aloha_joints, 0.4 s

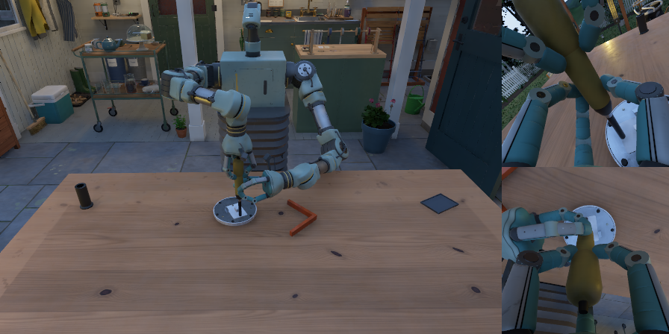R joints 102 12 -101 67 -108 107 -55, 579 -53 955, -4 1 -100, -25 -97 0, 22, tips 0 -20 145, 17 9 145, -16 9 146. L joints 40 22 -45 84 -75 38 -171, 591 -49 897, 34 -94 0, -94 -34 0, 17, tips 0 29 146, 7 -8 143, -6 -8 142. Torso joints 301. Base. Camera 1532 -4 1545, -86 -1 -51, 0 100 -1
[0.694, 0.377, -0.783, 1.472, -1.305, 0.669, -2.980, 0.12, 0.000, 0.029, 0.146, 0.007, -0.008, 0.143, -0.006, -0.008, 0.142, 1.789, 0.207, -1.756, 1.176, -1.888, 1.875, -0.967, 0.15, 0.000, -0.020, 0.145, 0.017, 0.009, 0.145, -0.016, 0.009, 0.146, 0.301, 0.000, 0.000, 0.000]

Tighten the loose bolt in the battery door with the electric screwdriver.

[0.685, 0.378, -0.780, 1.472, -1.301, 0.673, -2.990, 0.02, 0.000, -0.004, 0.128, -0.009, 0.017, 0.124, 0.007, 0.016, 0.126, 1.780, 0.207, -1.759, 1.171, -1.890, 1.870, -0.967, 0.05, 0.002, 0.009, 0.127, -0.015, -0.014, 0.119, 0.012, -0.008, 0.126, 0.301, 0.000, 0.000, 0.000]
